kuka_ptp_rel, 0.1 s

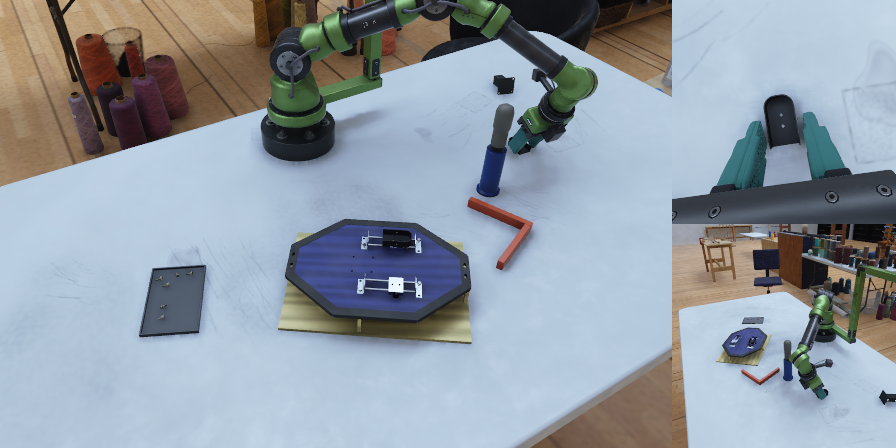R joints -55 61 -16 60 4 96 8, 293 419 21, -43 4 -90, 8 100 1, 39. Camera 1015 -469 768, -64 36 -68, 49 87 -1

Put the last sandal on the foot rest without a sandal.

GRIP(18.6)
